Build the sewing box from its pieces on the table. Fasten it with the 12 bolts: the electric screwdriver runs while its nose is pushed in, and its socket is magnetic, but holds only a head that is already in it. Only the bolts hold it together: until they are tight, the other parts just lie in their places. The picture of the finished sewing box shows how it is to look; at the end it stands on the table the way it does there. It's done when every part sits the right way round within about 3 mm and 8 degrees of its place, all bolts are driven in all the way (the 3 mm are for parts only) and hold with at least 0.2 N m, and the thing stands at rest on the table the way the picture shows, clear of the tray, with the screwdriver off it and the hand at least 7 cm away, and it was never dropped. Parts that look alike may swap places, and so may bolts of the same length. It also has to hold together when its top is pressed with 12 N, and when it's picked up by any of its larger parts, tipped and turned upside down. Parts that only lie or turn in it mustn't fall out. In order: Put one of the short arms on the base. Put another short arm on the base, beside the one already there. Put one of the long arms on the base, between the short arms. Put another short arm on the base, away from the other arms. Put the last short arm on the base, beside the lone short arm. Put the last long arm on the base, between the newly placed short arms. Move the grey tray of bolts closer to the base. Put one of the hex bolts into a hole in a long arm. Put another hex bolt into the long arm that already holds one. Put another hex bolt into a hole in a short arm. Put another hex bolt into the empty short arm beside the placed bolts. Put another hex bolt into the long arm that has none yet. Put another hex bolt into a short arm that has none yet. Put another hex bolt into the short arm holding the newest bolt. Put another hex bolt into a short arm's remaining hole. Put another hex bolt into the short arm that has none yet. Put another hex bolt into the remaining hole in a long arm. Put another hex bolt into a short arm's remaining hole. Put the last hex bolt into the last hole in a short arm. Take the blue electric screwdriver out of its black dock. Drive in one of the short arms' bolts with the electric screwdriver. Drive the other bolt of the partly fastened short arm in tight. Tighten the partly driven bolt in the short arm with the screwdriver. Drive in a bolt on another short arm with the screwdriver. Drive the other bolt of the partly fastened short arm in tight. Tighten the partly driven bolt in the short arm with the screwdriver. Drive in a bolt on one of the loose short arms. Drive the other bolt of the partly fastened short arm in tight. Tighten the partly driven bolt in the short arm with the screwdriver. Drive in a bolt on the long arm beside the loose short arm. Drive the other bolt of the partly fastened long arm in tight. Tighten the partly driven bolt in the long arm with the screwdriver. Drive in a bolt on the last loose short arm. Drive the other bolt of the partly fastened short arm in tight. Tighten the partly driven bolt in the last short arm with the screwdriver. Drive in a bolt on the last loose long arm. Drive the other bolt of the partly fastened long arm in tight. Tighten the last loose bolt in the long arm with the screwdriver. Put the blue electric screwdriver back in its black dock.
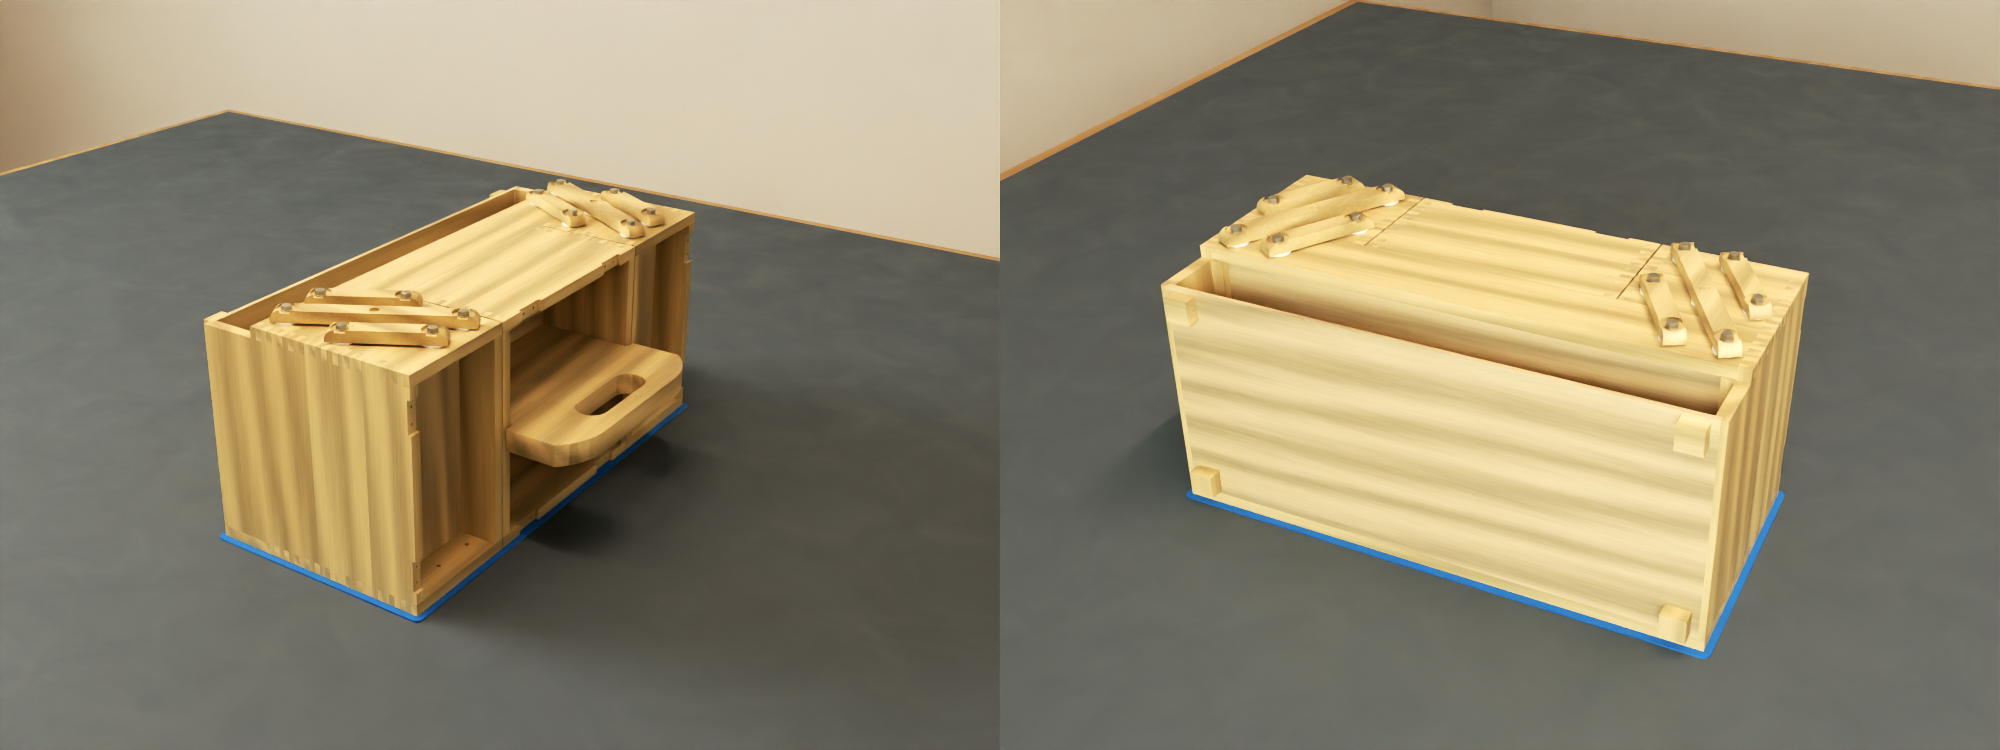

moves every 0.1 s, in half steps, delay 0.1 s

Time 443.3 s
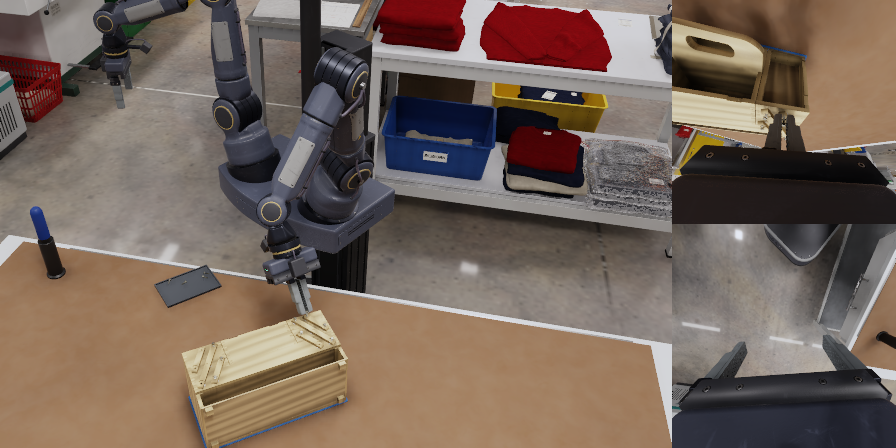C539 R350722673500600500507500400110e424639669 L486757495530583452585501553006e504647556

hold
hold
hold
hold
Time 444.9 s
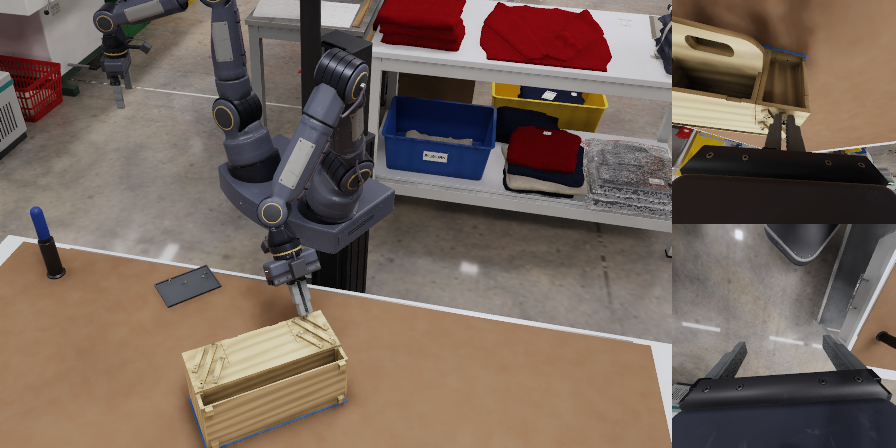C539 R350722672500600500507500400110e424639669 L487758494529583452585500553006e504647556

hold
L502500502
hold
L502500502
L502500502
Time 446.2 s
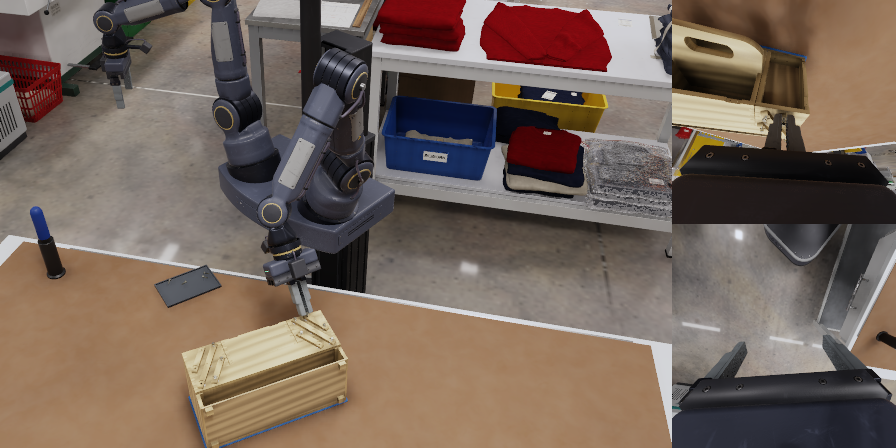C539 R350722672500600500507500400110e424639669 L487758495529583452585500553006e504647556

hold
hold
hold
L502500500500502500515
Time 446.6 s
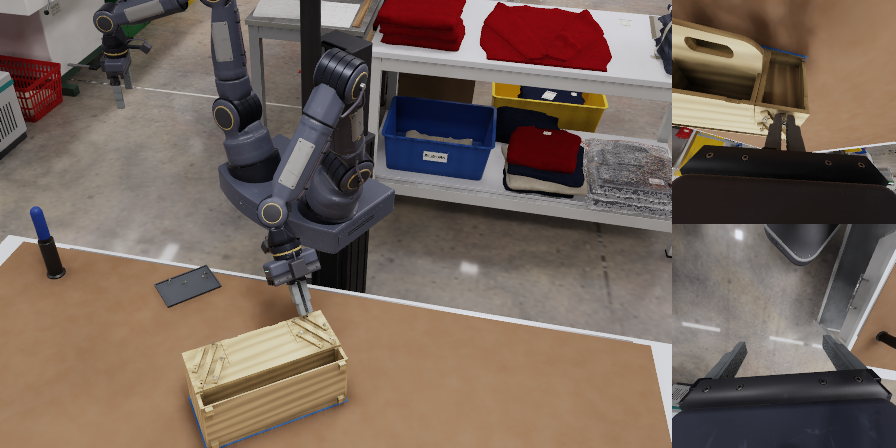C539 R350722672500600500507500400110e424639669 L487758495529583452585500553006e504647556

L502500500500502500505
L502500500500500500500
hold
hold
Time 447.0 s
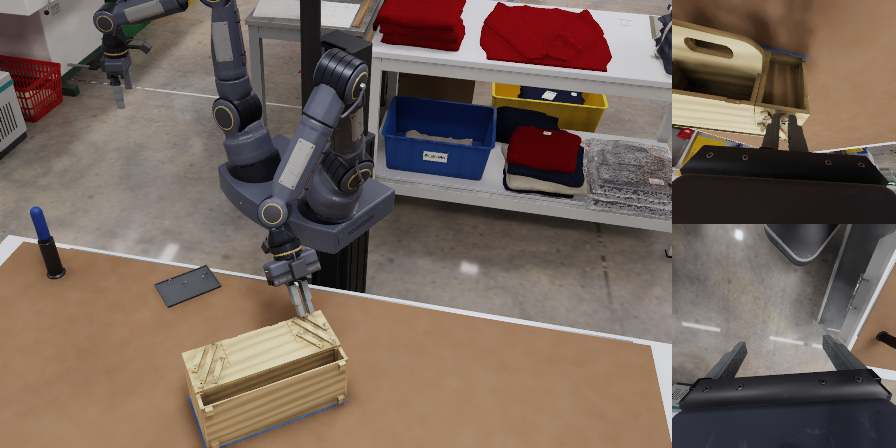C539 R350722672500600500507500400110e424639669 L487758494529583452585500553011e503647556

hold
hold
hold
hold
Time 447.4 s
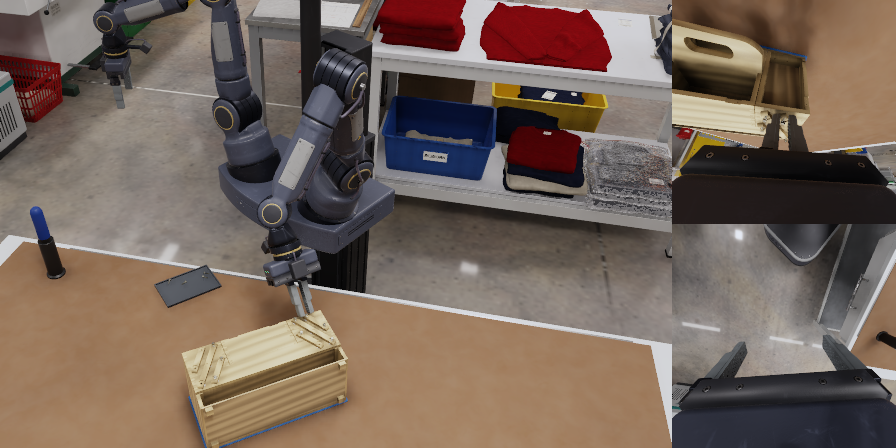C539 R350722672500600500507500400110e424639669 L487758494529583452585500553011e503647556

hold
hold
hold
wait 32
L502494502
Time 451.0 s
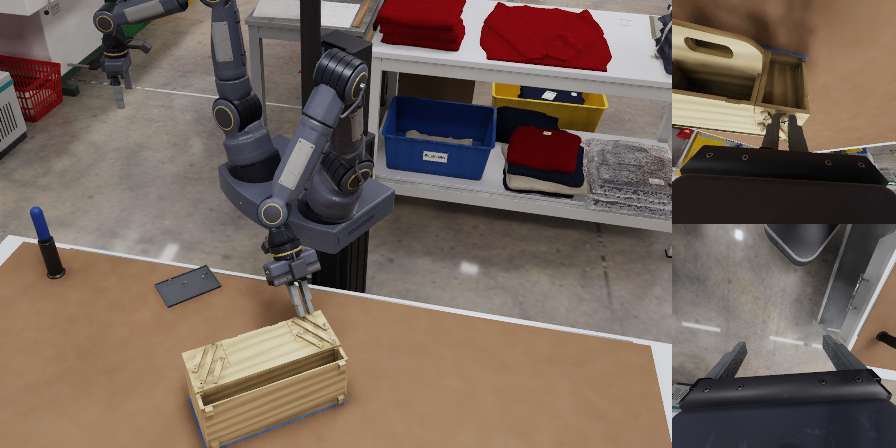C539 R350722672500600500507500400110e424639669 L487758494529583452585500553011e503647556

L500490502
L493480507499498504500
L486472512496492509503
L471468525493486517500
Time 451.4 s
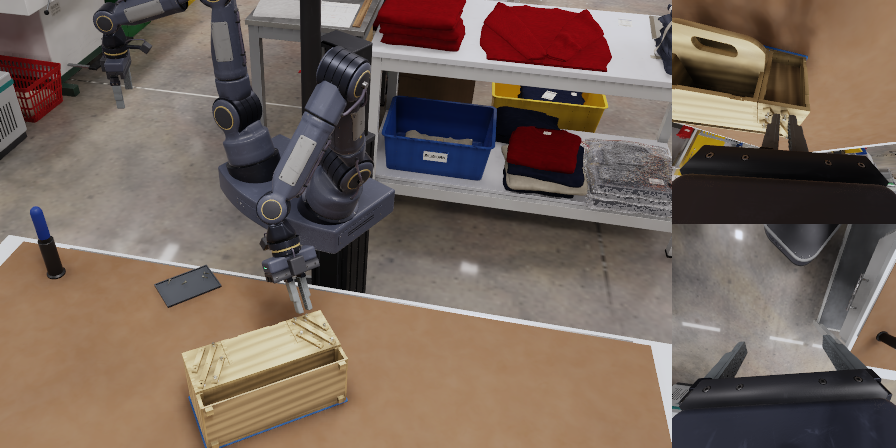C539 R350722672500600500507500400110e424639669 L485754496528583452584503555011e506646558

L452468540491478527500
L433474553490472535496
L424484559489466541500
L417494562490464543500
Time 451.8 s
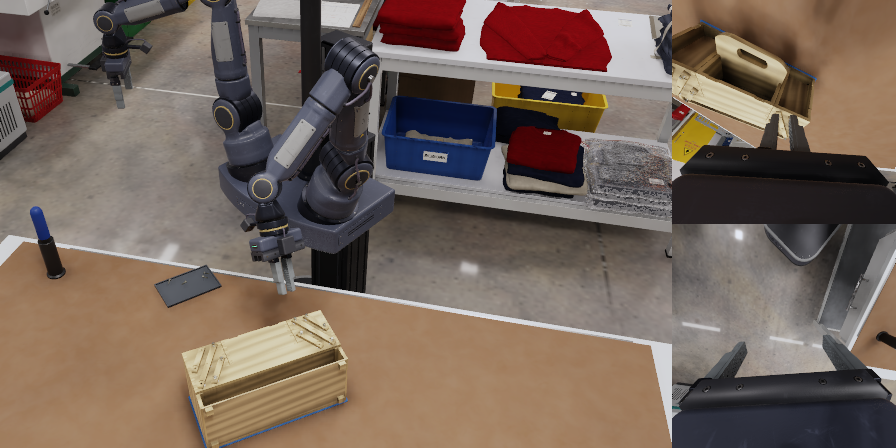C539 R350722673500600500507500400110e424639669 L472749506517585450568526569010e509644563

L415500564492464543500
L415506566492464543500
L417510566494464544500
L417516566496464546500
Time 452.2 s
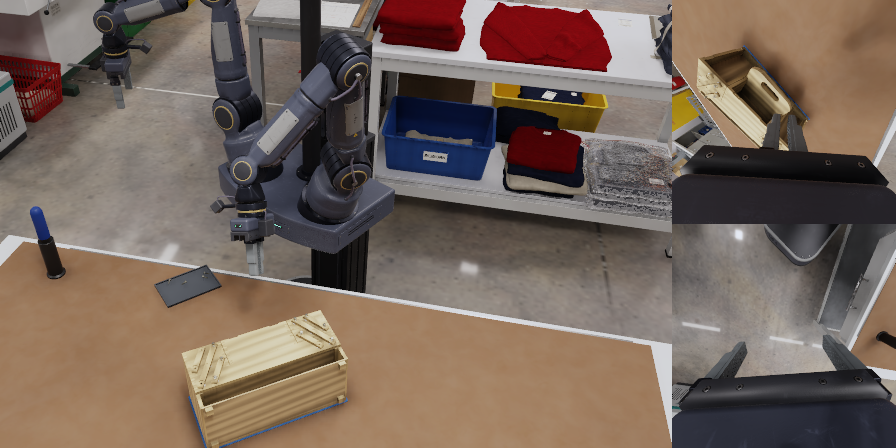C539 R350722673500600500507500400110e424639669 L454750520504586449536547581010e503643565

L417520564498464546500e441500520
L417526564500464547500
L419530565500464545500
L421532565502464545500
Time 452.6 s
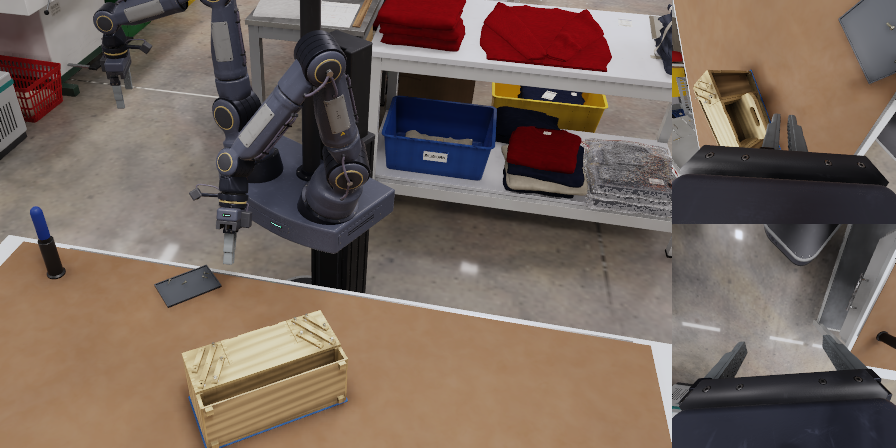C539 R350722673500600500507500400110e424639669 L436756534490584447497553585010e489644570

L423534565504466547500
L426538562506466548500
L426542560507466548500
L426550558509466548500
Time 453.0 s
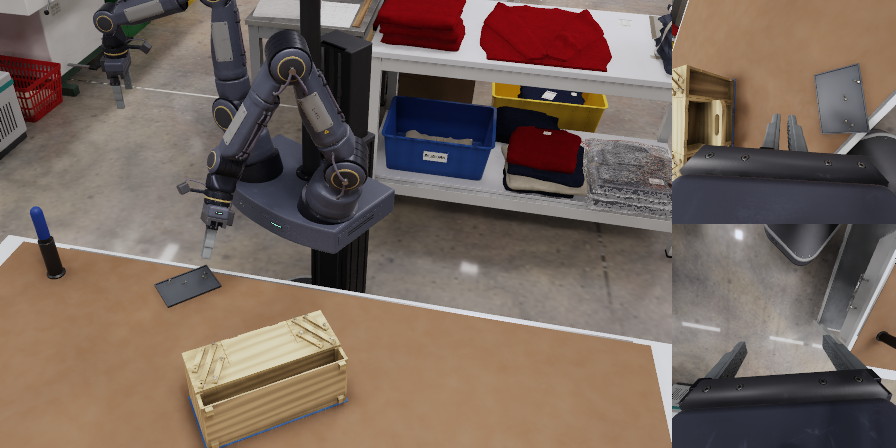C539 R350722673500600500507500400110e424639669 L422763545478581445463545581010e476647576

L431556555512466547500
L434564551514468547500
L441568546514470547500
L455566534513472541500
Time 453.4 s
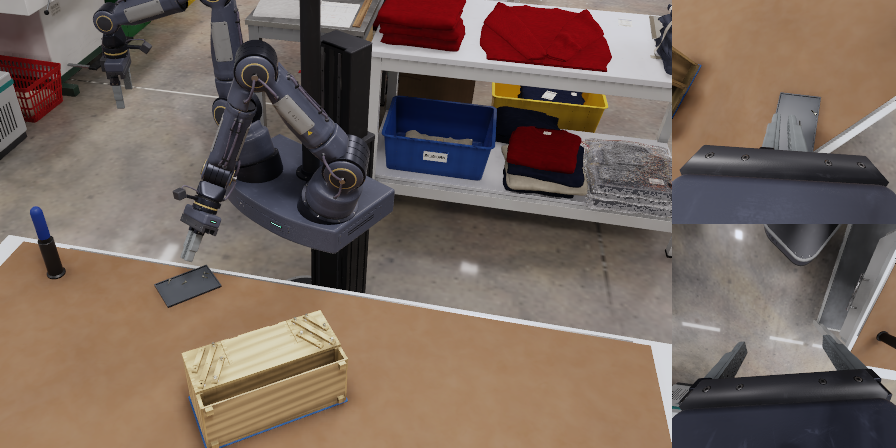C539 R349722673500600500507500400110e424639669 L405778558463575445431518570010e452660588

L467560524510478532500
L481546515506486521500
L492534509504492513500
L499518504503496507500
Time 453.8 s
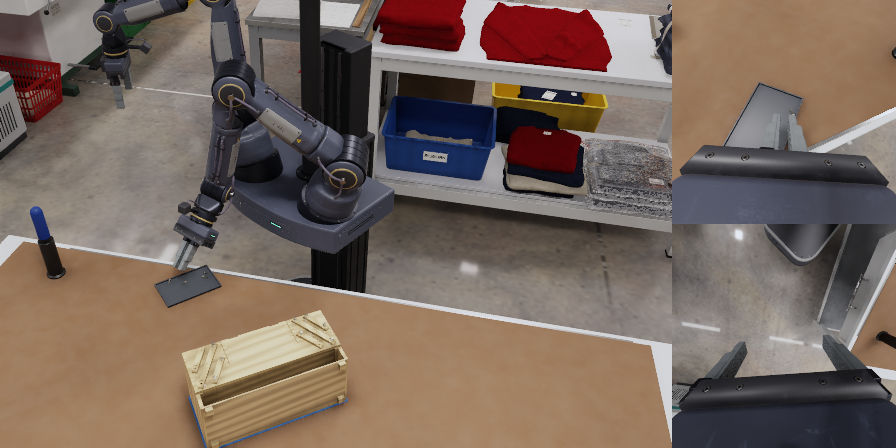C539 R349722673500600500507500400110e424639669 L400789562458571444421502562010e442671589

L504508501
L504502501
hold
hold
L502498500
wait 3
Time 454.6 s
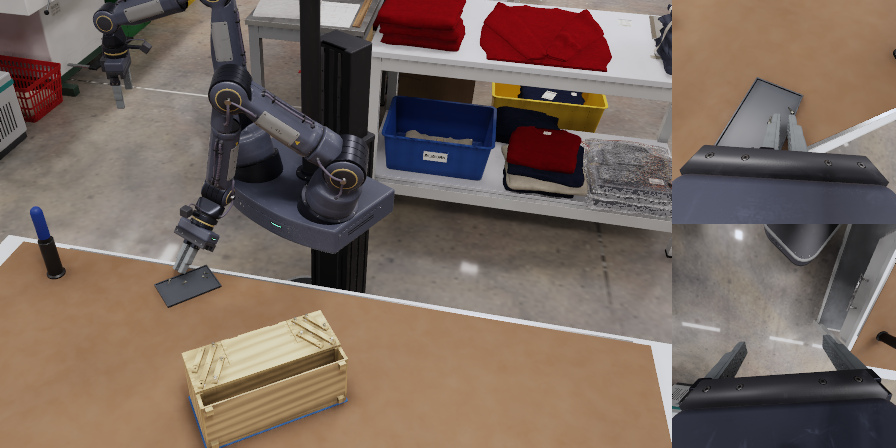C539 R350722673500600500507500400110e424639669 L400790562457571444421501561010e441672588

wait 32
L502496500
L502492500502498500500
L504488501508490501500
L504486501512482500500
L506484499518470499500
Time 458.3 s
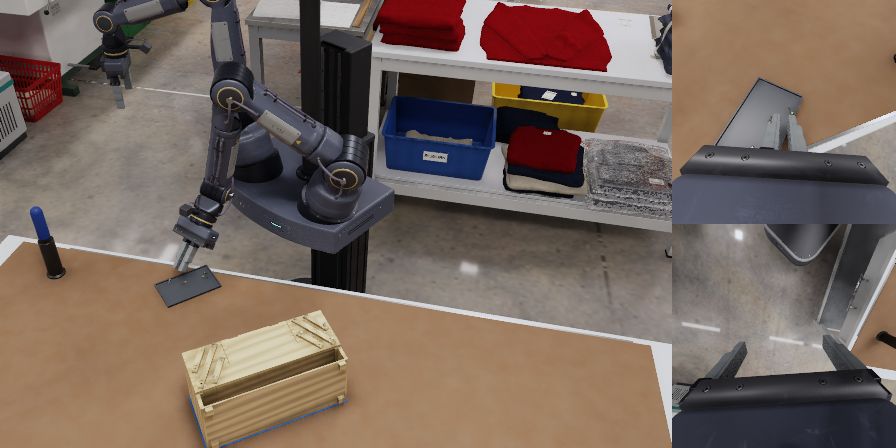C539 R350722673500600500507500400110e424639669 L401788562461574445417498556010e443669587

L508486501525460498500
L510486502527452497500
L512488502527448497500
L512490502523446496500
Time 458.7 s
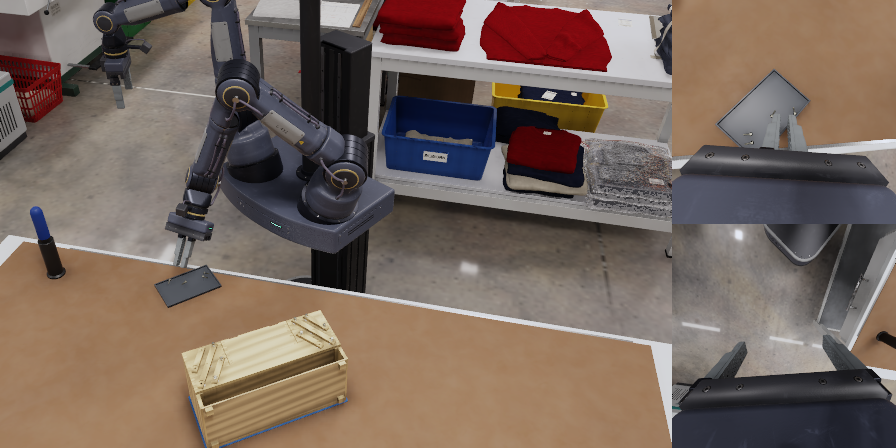C539 R350722673500600500507500400110e424639669 L402785563480584450403492524010e447666580

L512488502521444494500
L512488502518444493500
L512488502514442492500
L512490502510442490500
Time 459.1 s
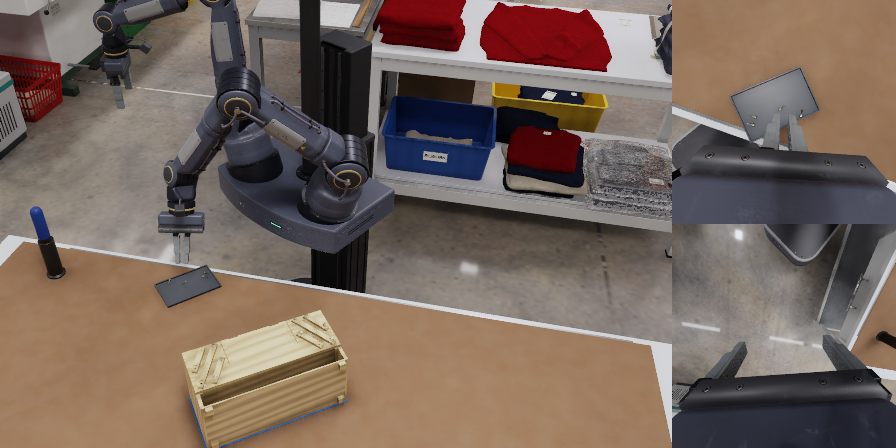C539 R350722673500600500507500400110e424639669 L404783563504591458402496483010e447668573

L512492502506442489500
L512496502502442488500
L512500502501442486500
L512506502497442485500
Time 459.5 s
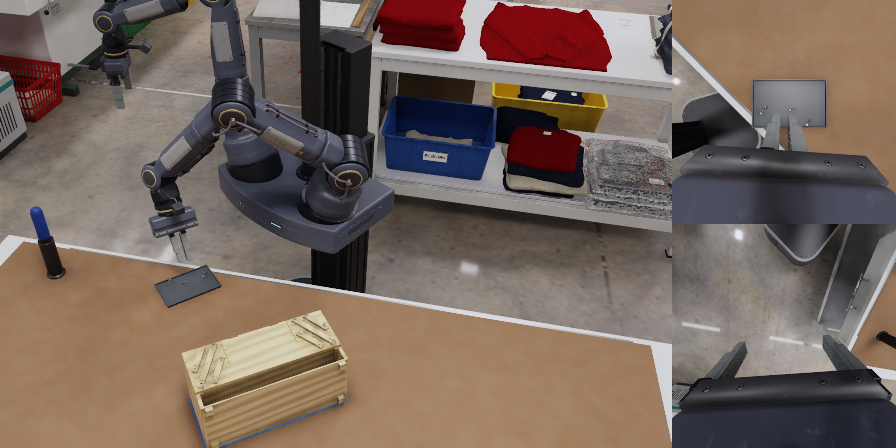C539 R350722673500600500507500400110e424639669 L406782564529590468418506443010e443674571

L510510502493444484500
L509510504489446482500
L510510502485446481500
L510510502483448481500
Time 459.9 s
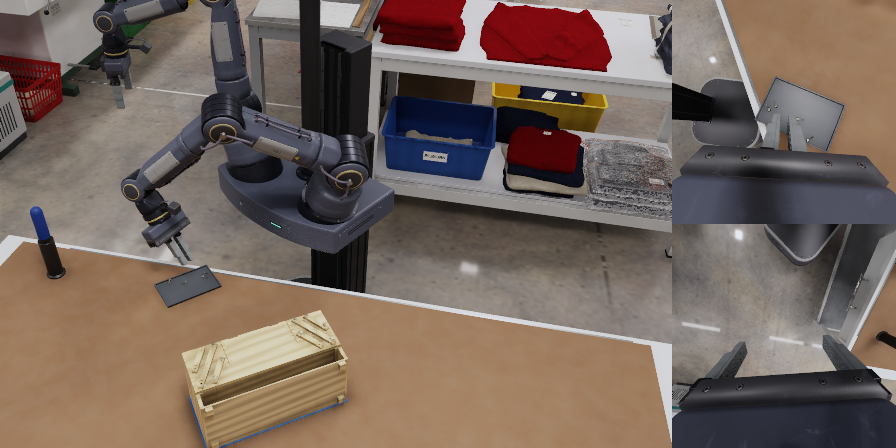C539 R349722673500600500507500400110e424639669 L407784564552583477449509415010e436684572

L509510504481454480500
L509514504483462481500
L508518503486470485500
L508518501490480490500
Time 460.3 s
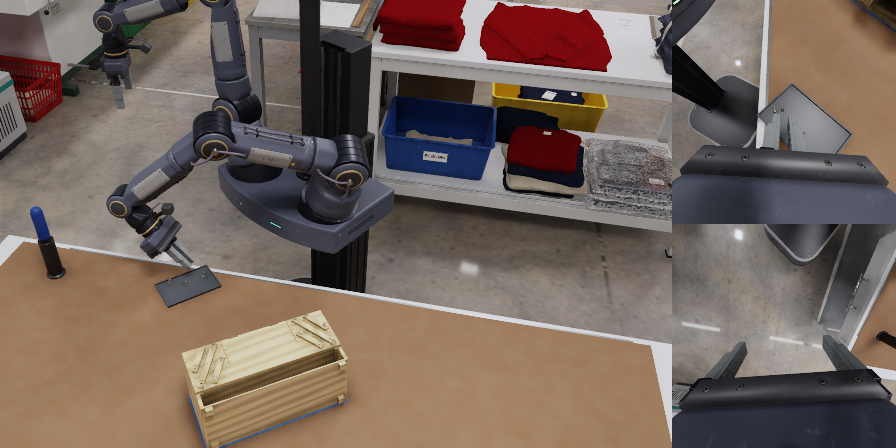C539 R349722673500600500507500400110e424639669 L409787565567572486476503403010e431696573

L506516501495490495500
L504510499498496500500
L502504498
hold
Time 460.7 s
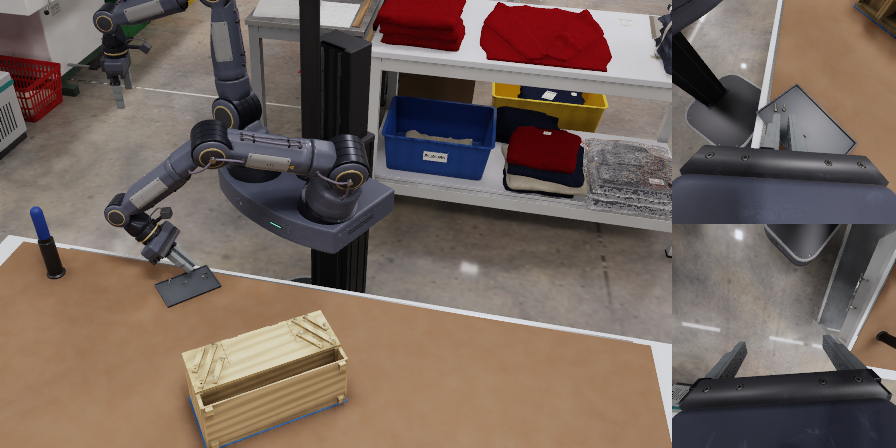C539 R350722673500600500507500400110e424639669 L409790565570571487481501402010e430699573

L502500500
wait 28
L504500501
L508500499500502500500
L514502499500504500500
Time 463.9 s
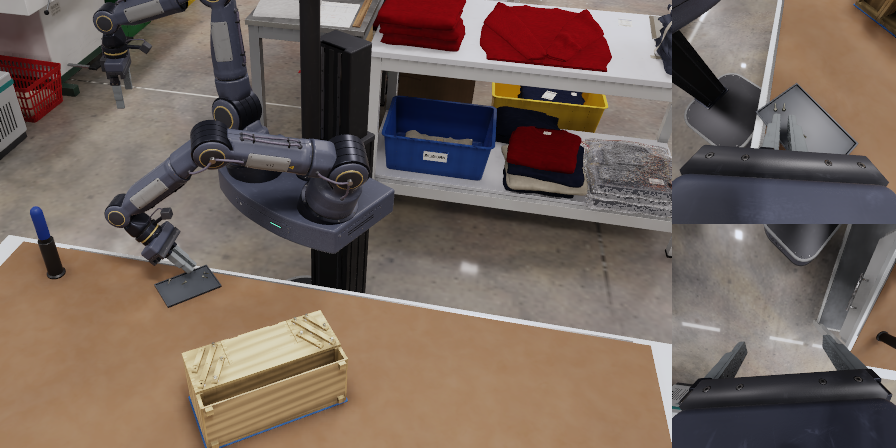C539 R349722673500600500507500400110e424639669 L410790565570571487481501402010e430699573

L523506498500504500500
L525510498500504500500
L521512498500504500500
L515510497
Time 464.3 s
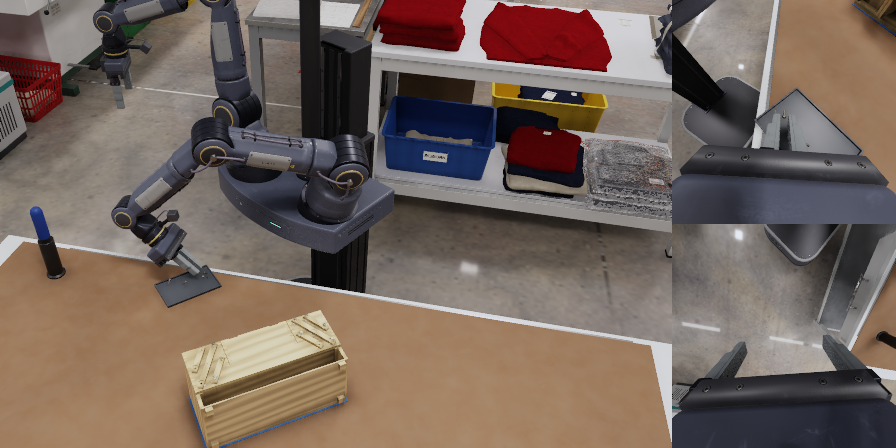C539 R350722673500600500507500400110e424639669 L414792564569570485478501403010e430697573

L509510498
L509508498
L511506498
L513504498
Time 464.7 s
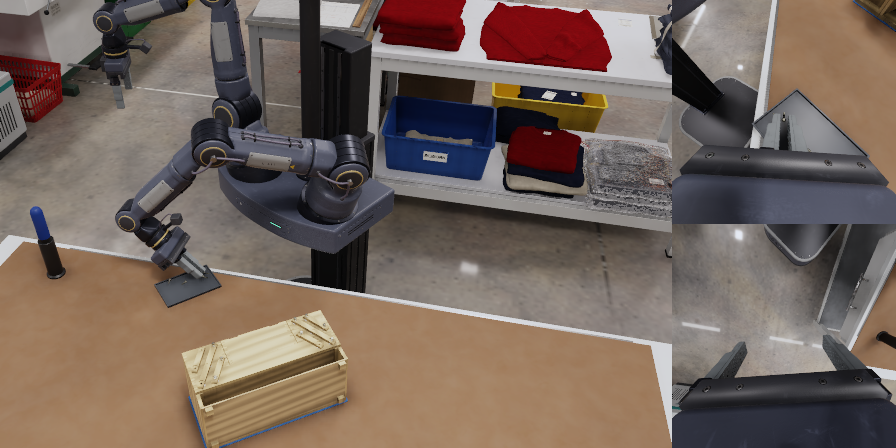C539 R349722673500600500507500400110e424639669 L415794564569570485478501403010e430698572

L513502498
L511500498
L508500499
hold
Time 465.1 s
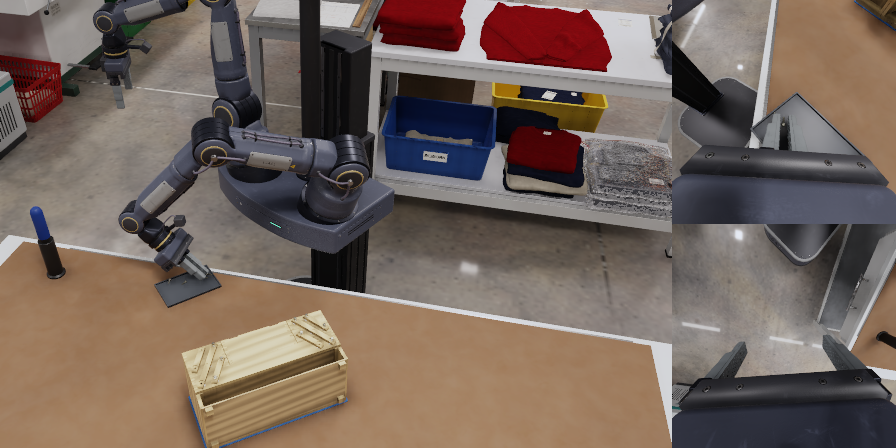C539 R350722673500600500507500400110e424639669 L417795563569570485478501403010e431697572

hold
L502500500500500500490
hold
hold
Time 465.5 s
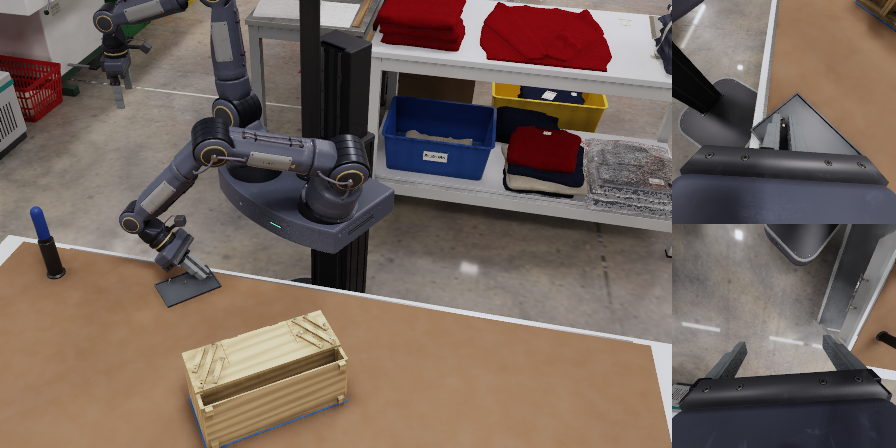C539 R350722673500600500507500400110e424639669 L417795563570570484478501403010e431697572

hold
hold
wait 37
L502498500
L502492500
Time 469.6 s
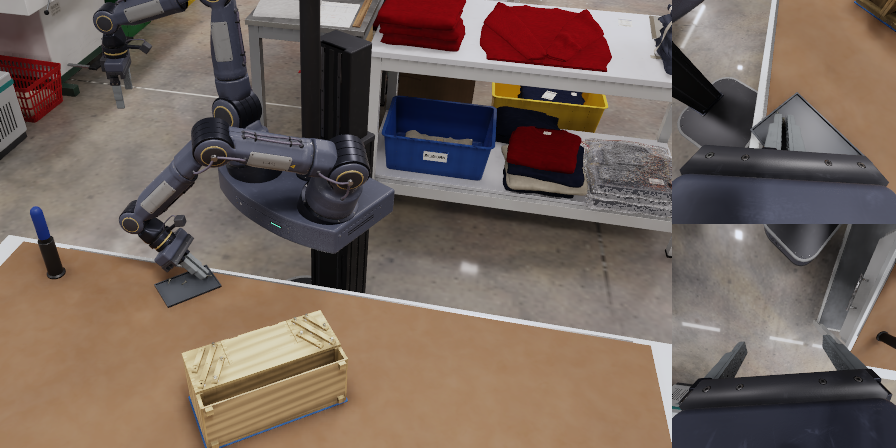C539 R350722673500600500507500400110e424639669 L417795563570570484477501403006e431697572

L503478496500500502500
L504464491499500506500
L505444483500500510500
L507428473501500514500
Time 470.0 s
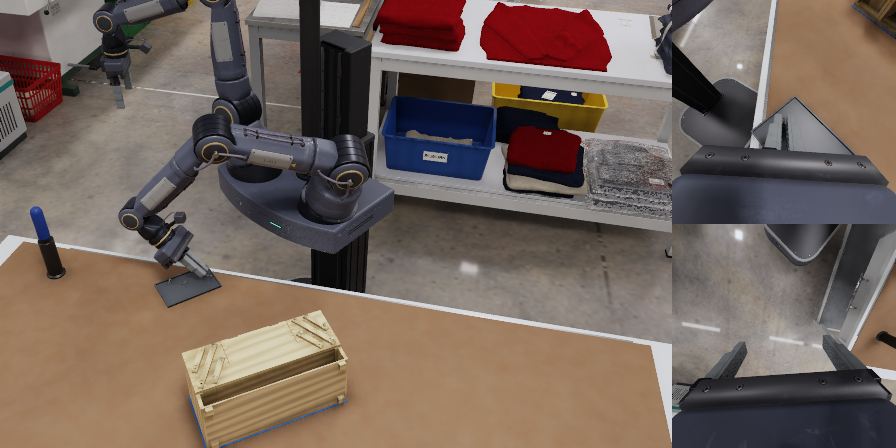C539 R349722673500600500507500400110e424639669 L417790562568572484477500403006e434689570

L507420461502498521500
L507418448503498527500e568412474
L511422439503498529500
L513422429503498529500
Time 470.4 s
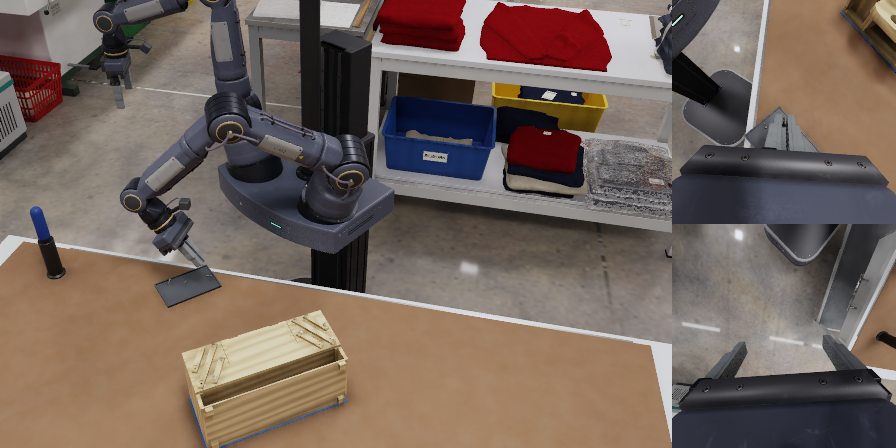C539 R350722673500600500507500400110e424640669 L418773553555583486478498402006e448671564

L516432426503498527500
L516438424505498529500
L517444420503498529500
L515448415503498529500
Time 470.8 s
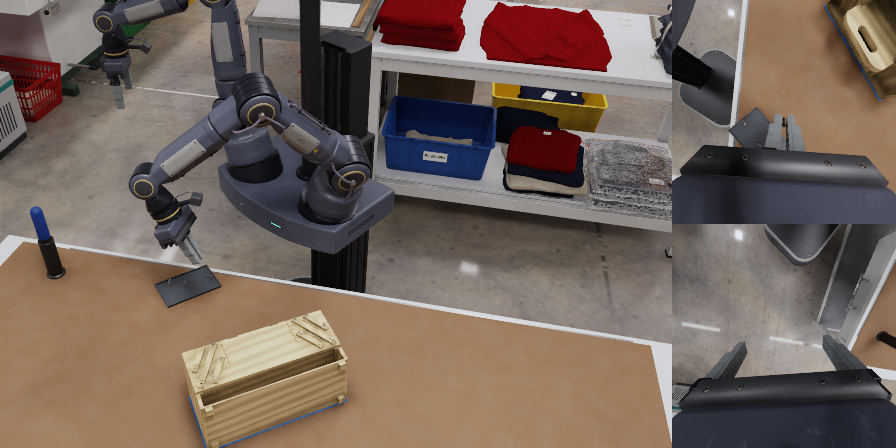C539 R350722673500600500507500400110e424640669 L421759537536593490481497402006e466660557

L516454411503498529500
L517460408503498529500
L518466404504498531500
L518470404504498531500
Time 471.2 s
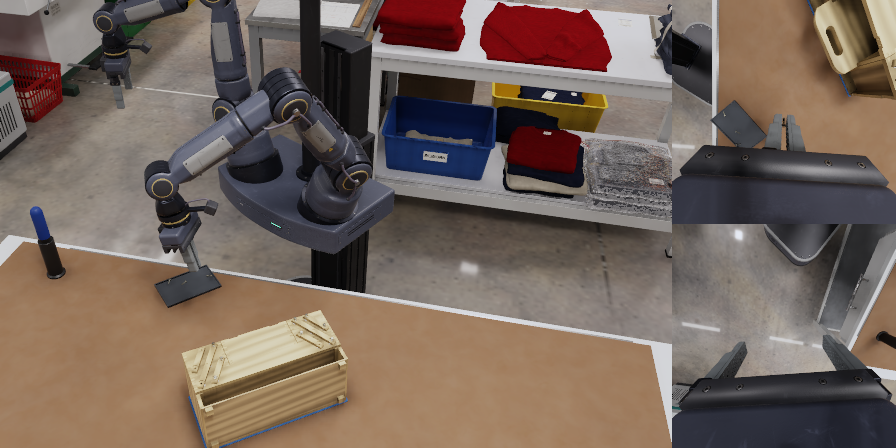C539 R350722673500600500507500400110e424640669 L423749517515599493483495402006e480656549

L518474402505498529500e565512447
L518476400505498529500e571524436
L520484400503498529500e569536435
L520488400503498529500e566546437
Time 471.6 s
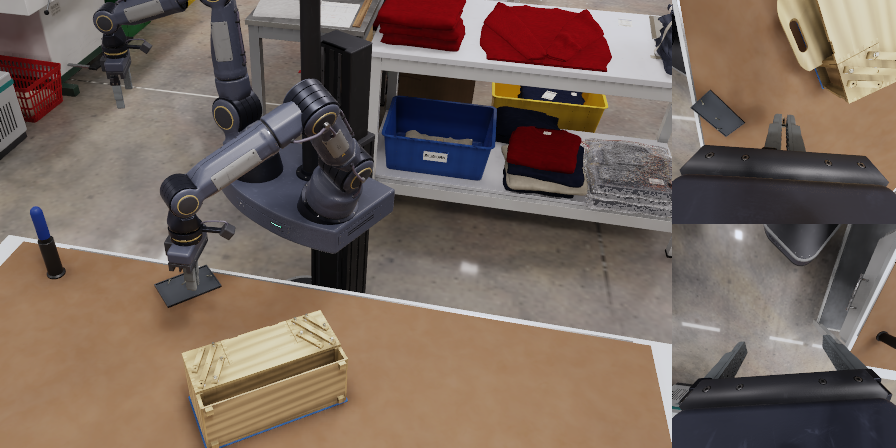C539 R350722672500600500507500400110e424639669 L427744496493600497485496401006e494661537

L520496400505496529500e561556434
L521504396504496531500e557568431
L520516404505498529500e553580434
L518524410505498529500e546590439
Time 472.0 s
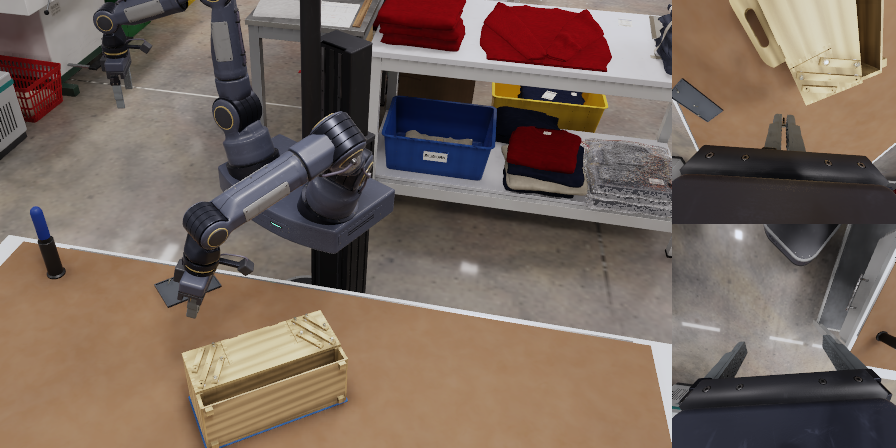C539 R350722672500600500507500400110e424639669 L430744474472596500488497401006e506675523

L514532423504498525500e538590448
L511536441502498521500e528584458
L509534463501498514500
L506526481501498508500
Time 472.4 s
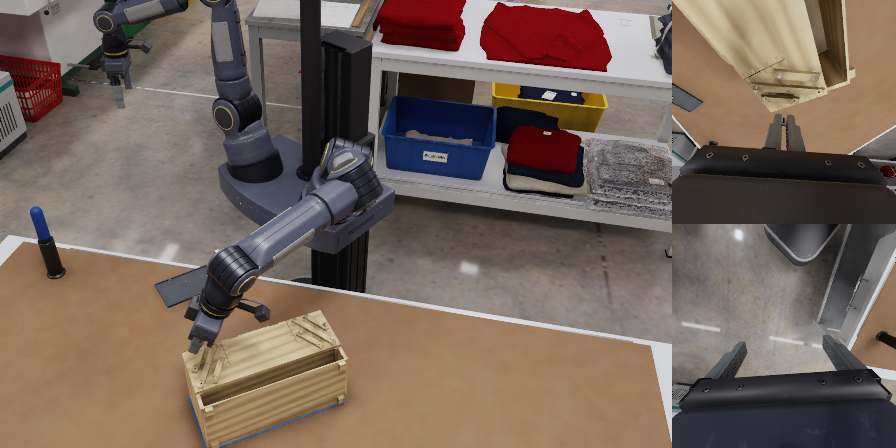C539 R350722672500600500507500400110e424640669 L433751459457590503490498401006e513691514

L501514492
L502508500
L502502502
hold
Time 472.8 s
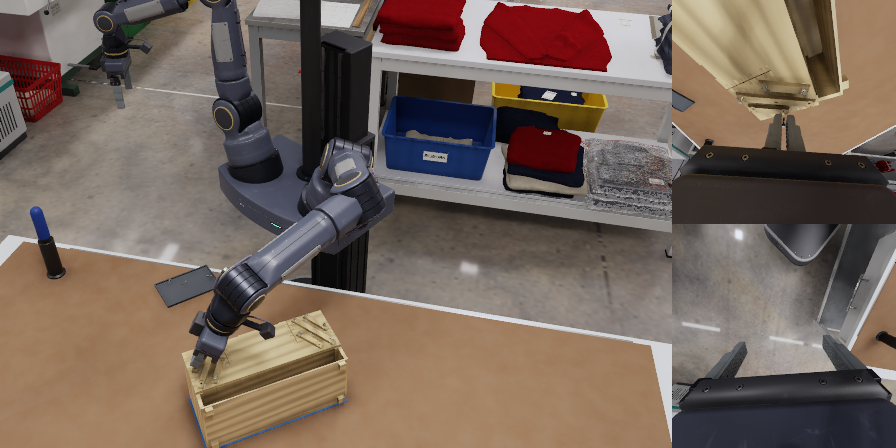C539 R350722672500600500507500400110e424640669 L434755457454589503491498400006e513693514

hold
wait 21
L502502502
L502508502
L502512502
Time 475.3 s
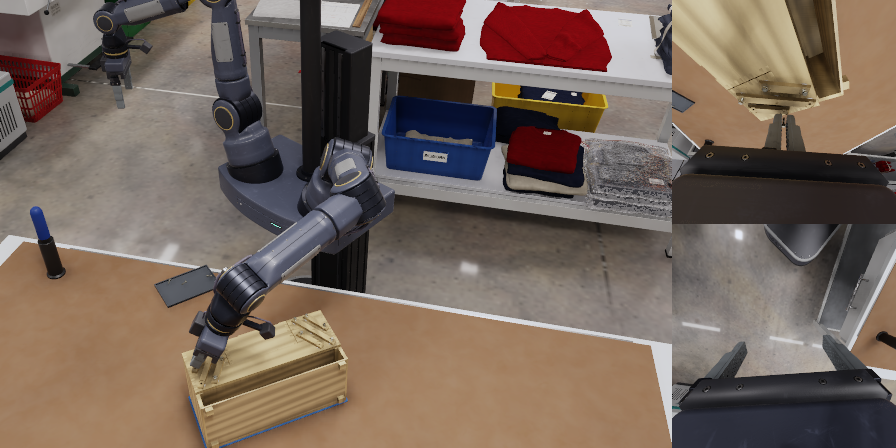C539 R350722672500600500507500400110e424640669 L433755458455589503491498400006e513693514

L502508500
L502506500
L502504500
L502504502
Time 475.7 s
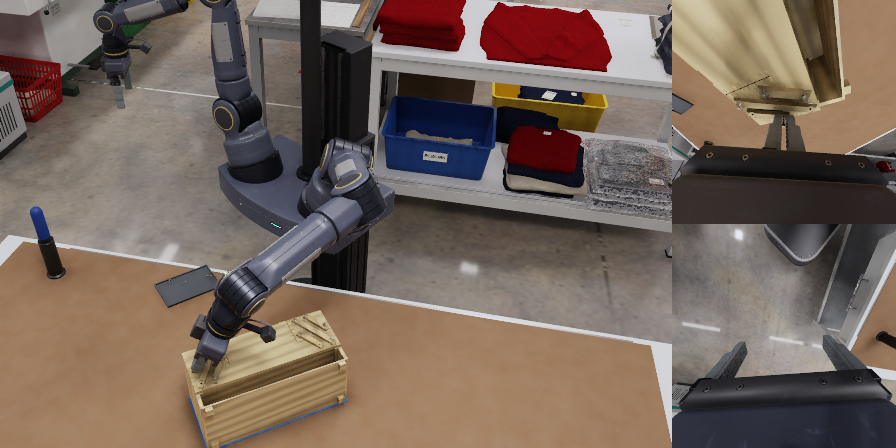C539 R350722672500600500507500400110e424640669 L434757457455589503491498400006e513694513

hold
hold
hold
hold
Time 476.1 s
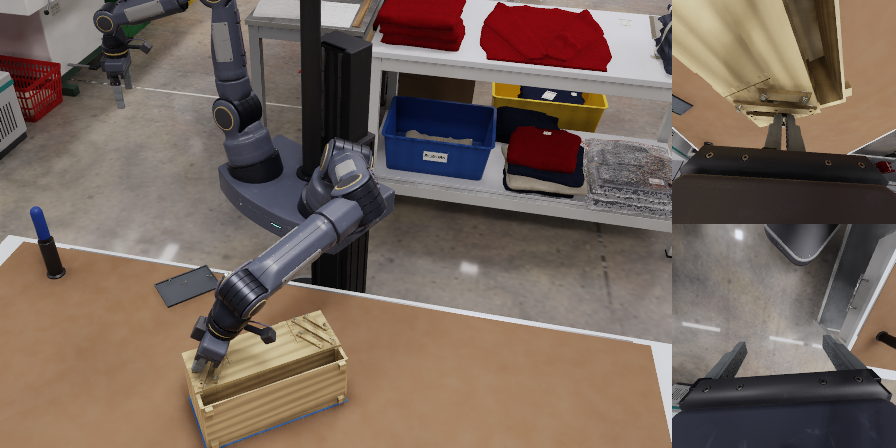C539 R350722672500600500507500400110e424640669 L434758457455589503491498400006e513694513

hold
hold
hold
L500500502
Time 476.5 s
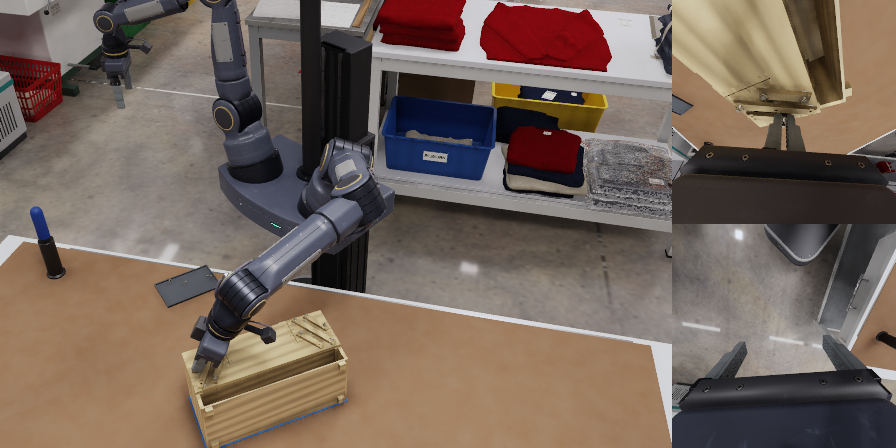C539 R350722672500600500507500400110e424640669 L434758457455589503491498400006e513694513

hold
hold
L500498502
L498500500
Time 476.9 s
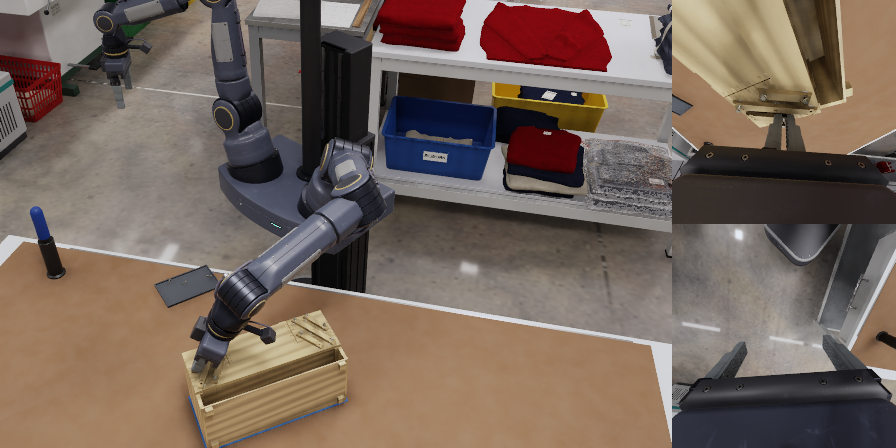C539 R350722672500600500507500400110e424640669 L434758457455589503491498400006e513694513

hold
hold
hold
hold
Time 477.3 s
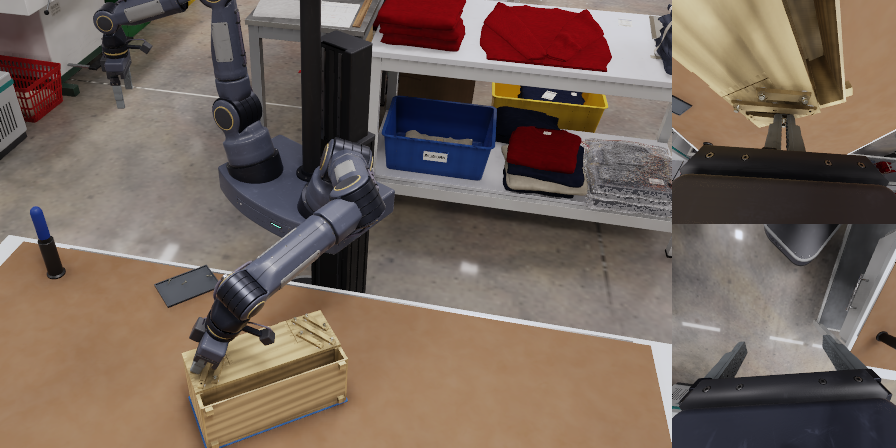C539 R350722672500600500507500400110e424640669 L433758457455589503491498400006e513695513

hold
hold
hold
hold
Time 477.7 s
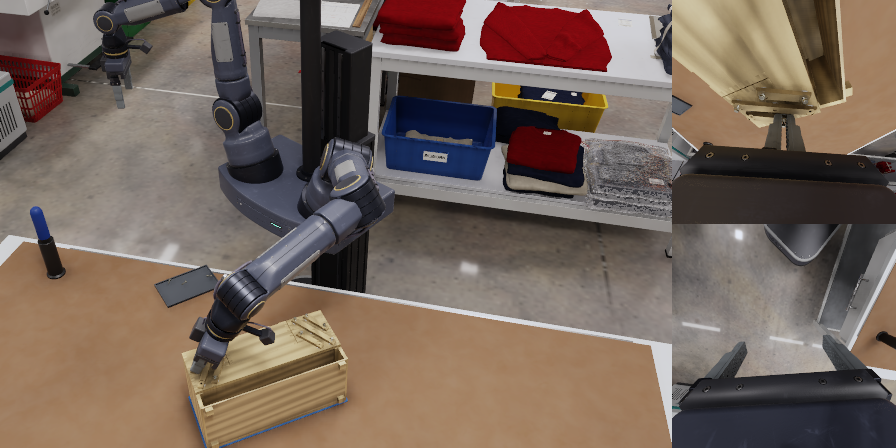C539 R350722672500600500507500400110e424640669 L433758457455589503491498400006e513695513

hold
hold
hold
L502498502
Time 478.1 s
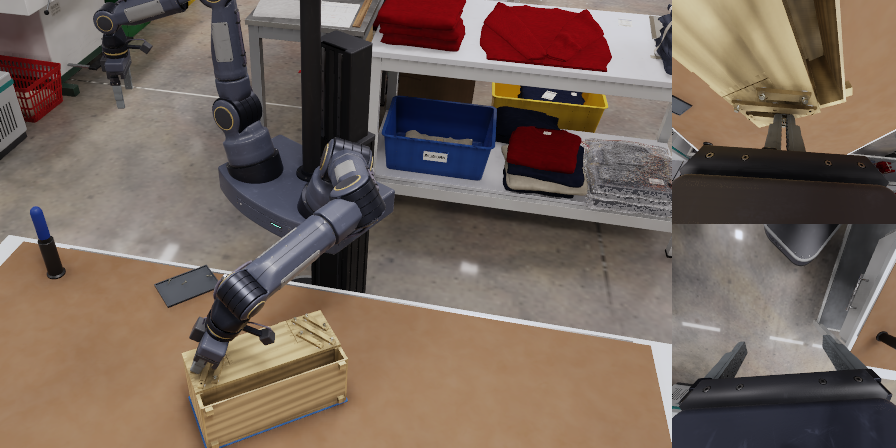C539 R350722672500600500507500400110e424640669 L433758457455589503491498400006e513695513

hold
L504498503502500500515
L502498502502500500505
L502498502
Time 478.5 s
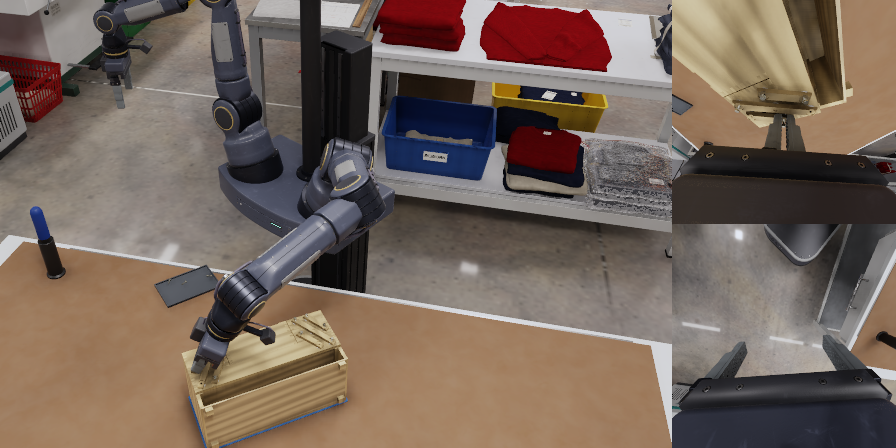C539 R350722672500600500507500400110e424640669 L434758457454589504491499400006e513695513

hold
hold
hold
hold
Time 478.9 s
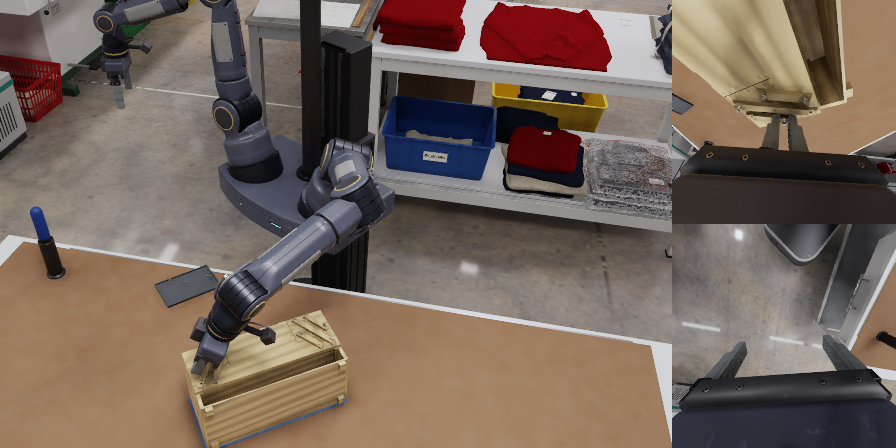C539 R350722672500600500507500400110e424640669 L434758457454589504491499400011e513695513

hold
hold
hold
hold
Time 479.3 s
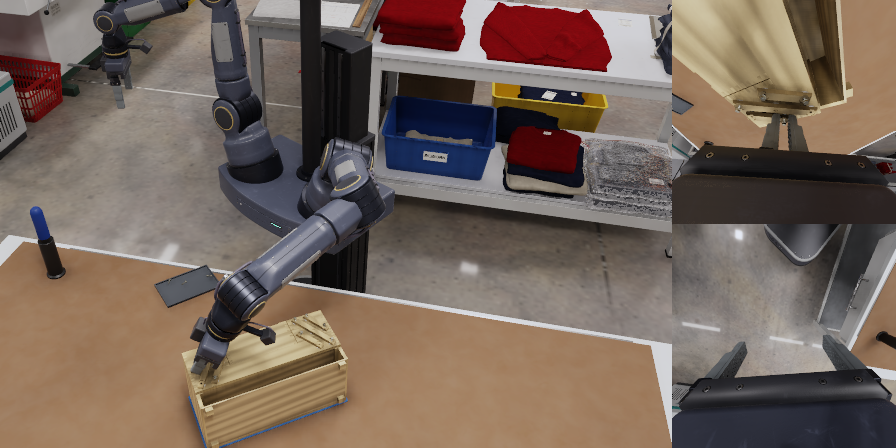C539 R350722672500600500507500400110e424640669 L434758457454589504491499400011e513695513

hold
hold
hold
hold
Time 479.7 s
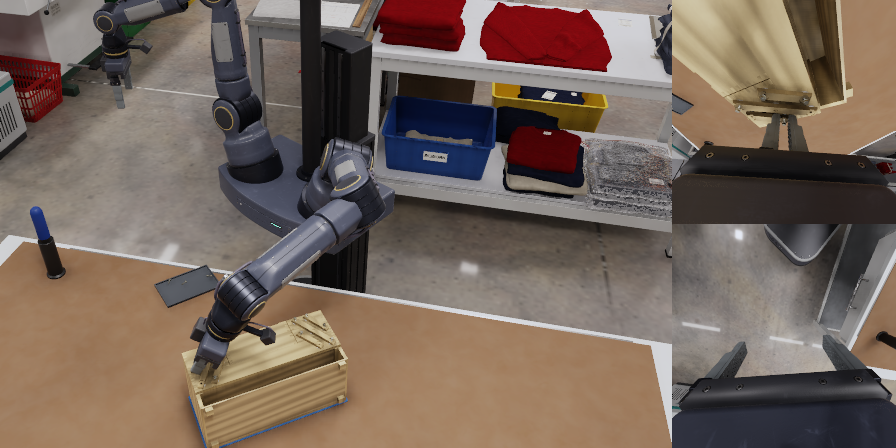C539 R350722672500600500507500400110e424640669 L434758457454589504491499400011e513695513

hold
hold
hold
hold
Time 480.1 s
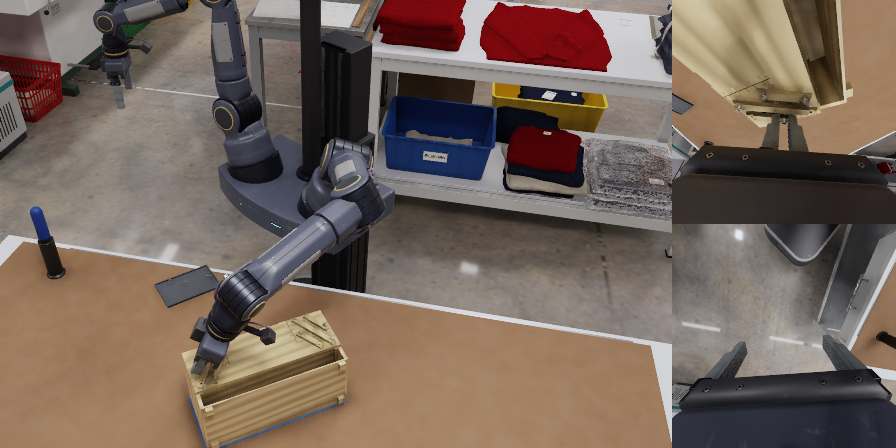C539 R350722672500600500507500400110e424640669 L434758457454589504491499400011e513695513

hold
hold
hold
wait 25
L500494500
